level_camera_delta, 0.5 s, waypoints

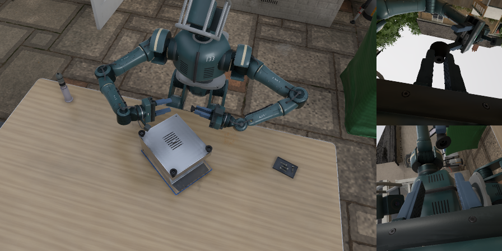R -33 1028 847, 90 11 42, -5 99 -14, 48. L 104 1053 846, -95 -14 27, -27 -4 -96, 16. Base. Camera 1332, 5 81 58, 100 -6 0

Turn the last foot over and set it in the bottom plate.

R547499499516498495500 L454477492508497512484 B500500500
